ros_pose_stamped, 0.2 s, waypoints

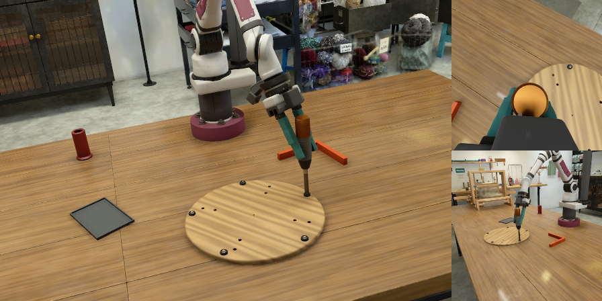R 488 91 134, 40 24 -89, 46 -89 -3, 32. Camera 1395 -280 634, -88 19 -45, 25 96 -10
pose: {position: {x: 0.4881, y: 0.0908, z: 0.1337}, orientation: {x: -0.945, y: -0.225, z: -0.228, w: 0.071}}
gripper: {position: 0.0325}

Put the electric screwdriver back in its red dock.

pose: {position: {x: 0.4930, y: 0.0817, z: 0.1325}, orientation: {x: -0.946, y: -0.214, z: -0.216, w: 0.112}}
gripper: {position: 0.0014}
